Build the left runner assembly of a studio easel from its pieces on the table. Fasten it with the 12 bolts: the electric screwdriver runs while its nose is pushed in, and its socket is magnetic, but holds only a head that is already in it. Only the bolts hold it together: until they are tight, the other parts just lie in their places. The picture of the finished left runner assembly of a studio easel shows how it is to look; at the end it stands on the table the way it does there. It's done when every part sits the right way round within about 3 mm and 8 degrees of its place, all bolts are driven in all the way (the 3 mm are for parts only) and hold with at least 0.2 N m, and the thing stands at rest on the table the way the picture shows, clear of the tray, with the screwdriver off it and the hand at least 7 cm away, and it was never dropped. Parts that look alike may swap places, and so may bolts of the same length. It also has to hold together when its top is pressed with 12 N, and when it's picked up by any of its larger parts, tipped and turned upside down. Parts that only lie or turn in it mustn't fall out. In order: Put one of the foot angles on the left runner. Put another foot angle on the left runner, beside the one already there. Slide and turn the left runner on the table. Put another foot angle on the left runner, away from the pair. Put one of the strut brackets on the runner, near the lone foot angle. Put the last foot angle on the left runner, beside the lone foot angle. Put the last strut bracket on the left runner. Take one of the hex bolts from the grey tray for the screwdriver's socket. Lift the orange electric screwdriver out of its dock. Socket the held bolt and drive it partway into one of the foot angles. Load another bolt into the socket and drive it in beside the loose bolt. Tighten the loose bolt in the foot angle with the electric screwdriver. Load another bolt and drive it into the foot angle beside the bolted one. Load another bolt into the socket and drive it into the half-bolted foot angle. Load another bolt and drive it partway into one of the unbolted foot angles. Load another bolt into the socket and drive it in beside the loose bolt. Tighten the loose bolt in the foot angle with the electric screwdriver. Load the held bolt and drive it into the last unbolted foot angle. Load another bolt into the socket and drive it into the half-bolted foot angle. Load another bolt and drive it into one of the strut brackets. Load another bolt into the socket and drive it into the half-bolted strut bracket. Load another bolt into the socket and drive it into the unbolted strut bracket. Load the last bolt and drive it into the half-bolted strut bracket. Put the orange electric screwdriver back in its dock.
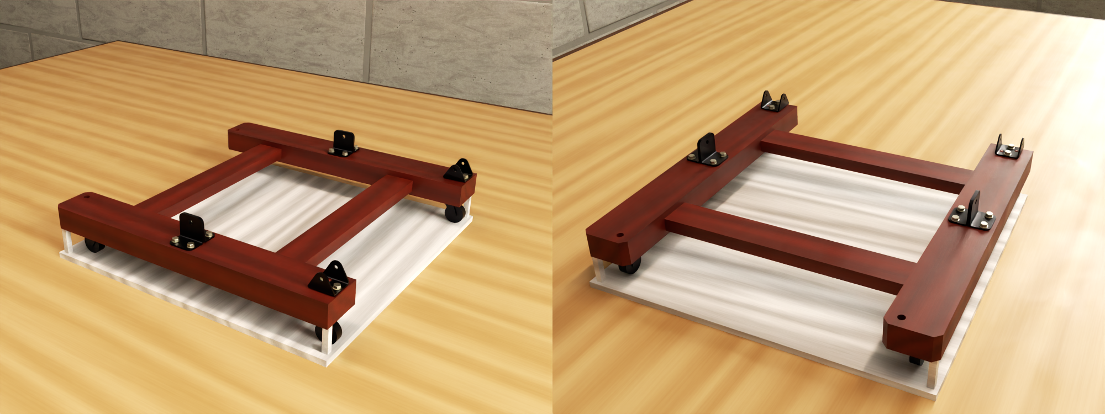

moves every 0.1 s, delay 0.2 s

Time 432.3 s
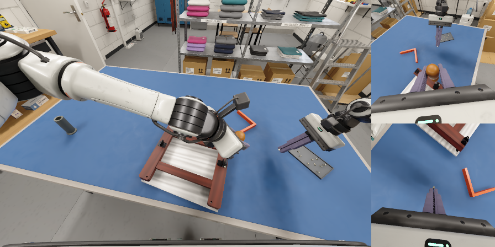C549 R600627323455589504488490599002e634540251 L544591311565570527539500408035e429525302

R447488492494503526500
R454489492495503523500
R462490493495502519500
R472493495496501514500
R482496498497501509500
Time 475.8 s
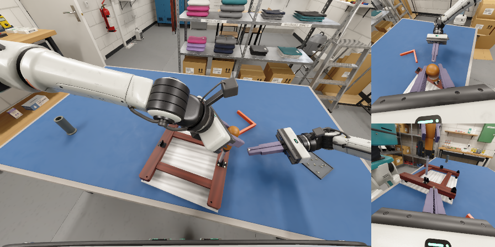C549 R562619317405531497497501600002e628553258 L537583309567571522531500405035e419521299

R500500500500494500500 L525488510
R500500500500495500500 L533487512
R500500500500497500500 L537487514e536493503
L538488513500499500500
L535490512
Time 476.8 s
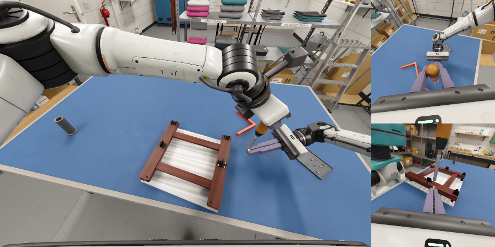C549 R562620317406531486486501599002e624555264 L566575319566571523533499406035e447519301

R500499500 L500504500
L500502500
hold
hold
hold
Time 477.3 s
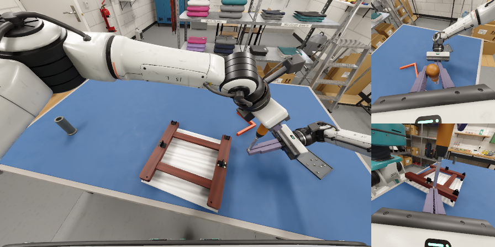C549 R562620317406531486486501599002e625555264 L567578320567571523533499406035e448521301

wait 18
L499500500
L499501499
L499502499
L499502499
hold
L500501500
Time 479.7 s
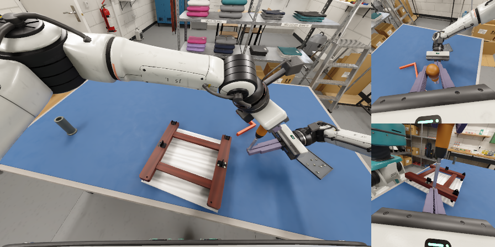C549 R562619317406531486486501599002e625555264 L567579320567571523533499406035e448521301

L500502500
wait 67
R500500500500500500515
R500500500500500500507
hold
hold
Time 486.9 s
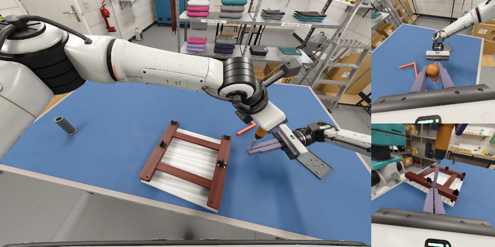C549 R562620317406531486486501599002e625555264 L567580319567571523533499406035e448521301

hold
hold
R501500500 L500498500
R503499500 L500496500
R508498501500499499500 L498495499
R515498502501499498500 L494494498
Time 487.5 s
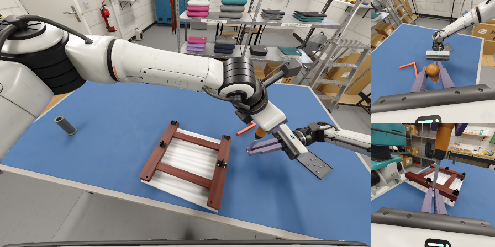C549 R562620317406531486486501599007e625555264 L567580319567571523533499406035e448521301

R523500502502499495500 L487494497
R532503501503499490500 L479496496
R540506502503498486500e503486500 L470500494
R547509503504497483500 L462504491
R551511503505495480500 L460507490
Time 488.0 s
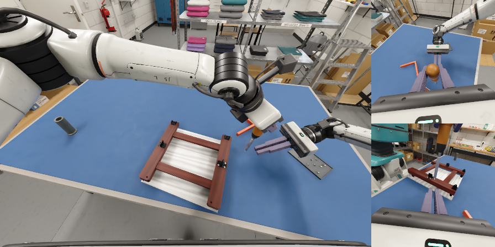C549 R573620318409539486484499599007e625553264 L561577318567571523533499406035e442519301

R553512503505495479500 L463510490
R554511504505495478500 L470512492500500500500
R555512503505495478500 L480514495
R554512503505495479500 L488514497
R551512503505495481500 L495514498
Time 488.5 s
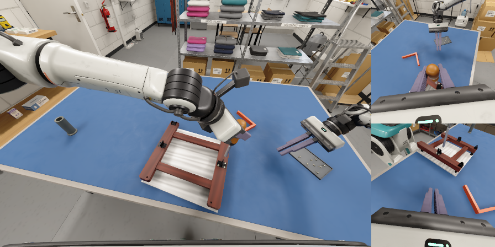C549 R601625320430570484476498597007e626547265 L542582314567570523533500406035e423521300

R542512503504496483500e499493504 L498511499
R531514503502497487500 L500507500
R520516502501498491500 L500503500
R510516500
R503512500
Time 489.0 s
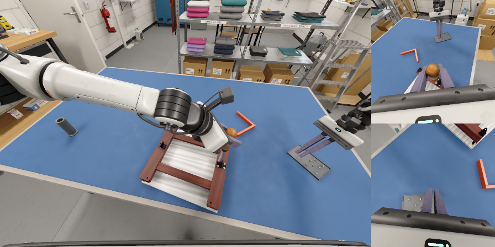C549 R625634321458589486468500595007e626546267 L539590313567570523533500406035e420527300

R501507501501500499500
R500504501
hold
hold
hold
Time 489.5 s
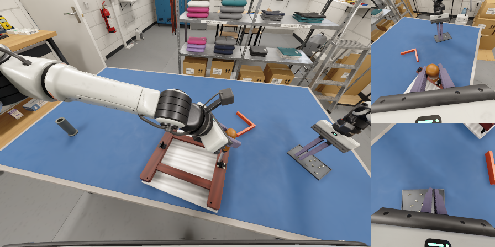C549 R628639321462591486467500594007e624548268 L539591313567571523533500406035e421527300

R500500500
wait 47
L500500500
R499503500 L500501500
R499505500 L500502500
R499506500 L500502500
R500505500500500500492 L500502500
hold
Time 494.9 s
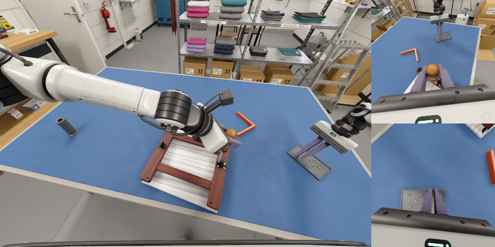C549 R628641321462591486467500594007e624549268 L539591313567571523533500406035e421527300

L499501500
L499501501
hold
L500500500
L500500500
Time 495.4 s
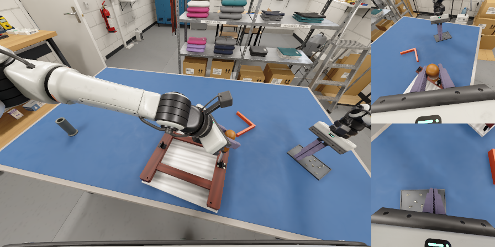C549 R628642321462591486467501594002e623549269 L538592313567570523533500406035e420528300

hold
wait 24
L500501500
R500498500
R499494500 L500503500
R498491500499503500500 L500505500
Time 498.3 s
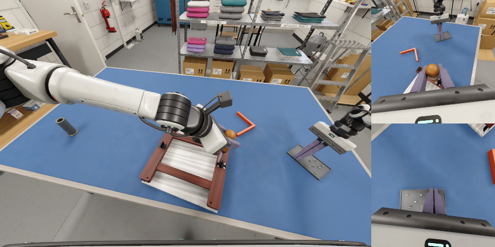C549 R628642321462591486467500594002e623549269 L538593313567570523533499406035e421528301

R495489500497506500500 L500507500
R491489500494511501500 L500507500
R487490499491517501500
R482492499488522500500
R479494499487524500500
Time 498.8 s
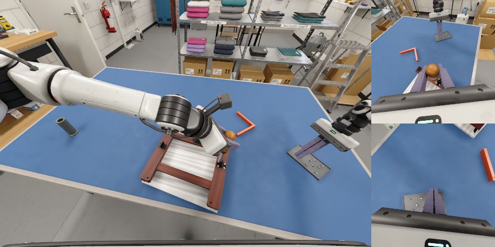C549 R625637321460590486480507598002e625547267 L539594313567570523533500406035e421529301

R479495499486525500500 L500506500
R479495499485526500500
R479496500484526499500
R479496500484526499500
R479496499484525499500
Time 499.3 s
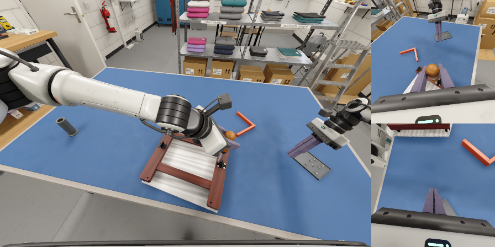C549 R613633320453587483525532591002e626545266 L539594313567570523533500406035e421529301

R479495499484525499500e500495500
R479495499483525499500
R479495499483525499500
R479496499482524499500 L499506501
R479495499482524498500
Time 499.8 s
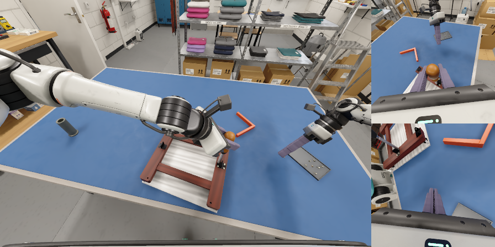C549 R602631320446582481563554556002e626544266 L539594313567570523533500406035e421530301

R479495499482523498500
R479495499481523498500
R479496499481523498500
R478496500481523497500e498495504 L500506500
R478495499480522497500
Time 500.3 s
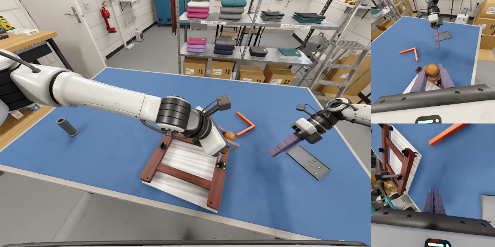C549 R590628319440577479578562502002e626543267 L539595313567570523533499406035e421530301

R479495499480522498500
R480495499479522498500
R480494500479521497500
R479495500479521497500
R479495499478521497500
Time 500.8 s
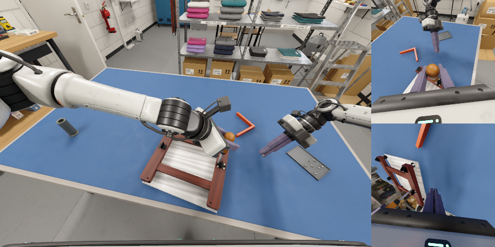C549 R578626319434571477571548448002e624542269 L539595313567570523533500406035e421531301

R479495499478520497500
R480495499479519496500e496495507
R483496500481516497500 L499506500
R486497500484513498500
R490499499489509498500 L499506500500500501500
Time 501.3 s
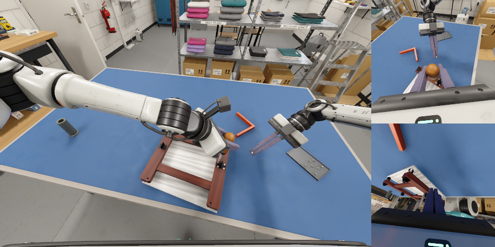C549 R567624319429566475546515412002e623541272 L539596313567570523533500406035e421531301

R494499500494506499500
R497499500497503500500
hold
hold
L499505501
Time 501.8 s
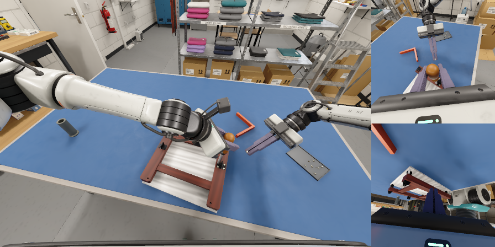C549 R563623318427564474534501406002e622541273 L539596313567570523533500405035e421531301

L499501501500498501500
L499497501500497501500
L499495501
L499492500500499501500
R500499500 L499485500
L500483499
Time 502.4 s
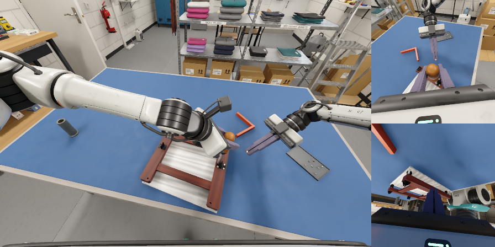C549 R563623318427563474534501406002e622541273 L538595313567570525535500406035e421531301

L501486499
L500490500
L500495500500500499500
hold
hold
